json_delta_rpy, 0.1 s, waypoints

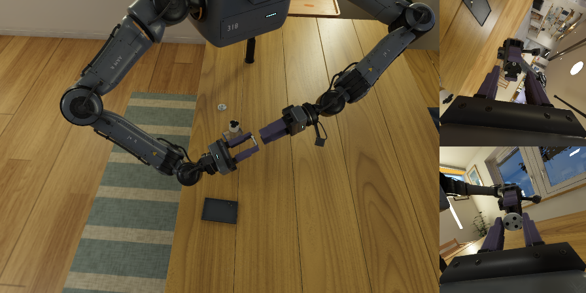R 355 -150 215, 14 93 33, 98 -7 -21, 36. L 361 -108 228, -13 -94 -32, 18 -34 92, 48. Base. Camera 765 -474 918, -51 27 -81, 47 88 0

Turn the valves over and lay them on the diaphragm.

{"right": {"position": {"x": 0.4, "y": 0.1, "z": 0.0}, "rotation": {"roll": -0.3, "pitch": 0.1, "yaw": -0.2}, "grip": 0.31}, "left": {"position": {"x": -2.0, "y": -9.2, "z": -2.9}, "rotation": {"roll": 0.0, "pitch": 0.1, "yaw": 0.0}}, "base": {"forward": -0.5, "left": -0.1, "turn_left": 0.0}}
